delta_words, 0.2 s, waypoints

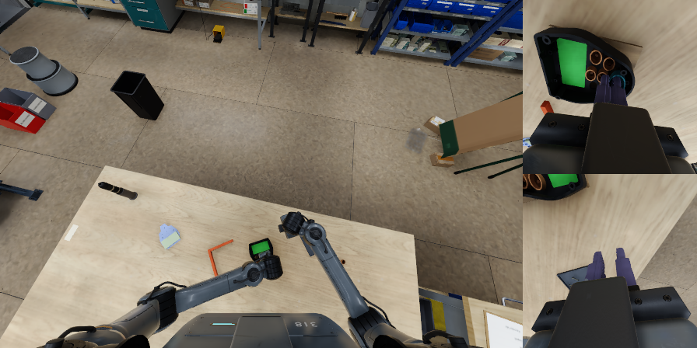R 120 874 64, 0 100 0, -29 0 96, 21. L 15 921 -88, -12 99 -1, 31 3 -95, 5. Base. Head 0 69. Camera 970, 0 93 36, 100 0 0

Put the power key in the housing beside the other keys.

R right 0 L down 1 close 5 B500500500
